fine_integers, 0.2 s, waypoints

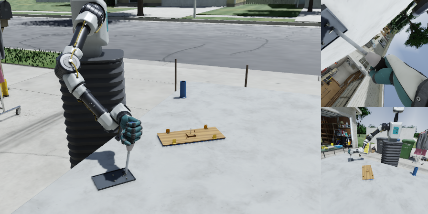R 159 -769 174, -38 -92 12, 89 -40 -21, 0, tips 35 63 103, 20 37 68, 5 35 69, -9 32 64, -22 32 60. Base. Camera 208 -1821 692, 8 93 -35, 100 -9 -1
15928,-76921,17379,13232,11061,-17244,0,3524,6344,10272,1998,3699,6822,529,3464,6909,-915,3174,6362,-2200,3151,6022,0,0,0

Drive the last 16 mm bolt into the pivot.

15970,-77102,17231,13132,11166,-17148,0,3470,6485,10189,1991,4621,5617,539,4555,6105,-1113,4380,5373,-2050,3940,4710,-3,-10,-1
